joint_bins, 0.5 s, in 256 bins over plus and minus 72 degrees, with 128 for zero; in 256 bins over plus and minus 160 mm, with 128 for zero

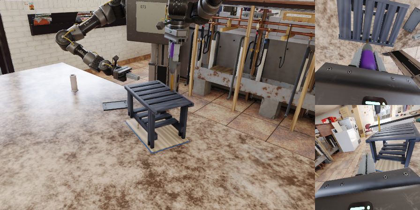R joints 57 40 -117 119 24 3 -135, 366 1 185, 17 98 -9, 99 -17 0, 2. L joints 126 32 -119 112 -69 24 -58, 498 237 359, 3 -3 -100, -71 -71 0, 33. Torso joints 783. Base. Camera 1478 517 624, -85 -30 -44, -35 94 3

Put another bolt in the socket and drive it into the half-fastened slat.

128 128 128 128 128 128 128 0 131 128 129 127 126 131 128 0 128 128 128 128
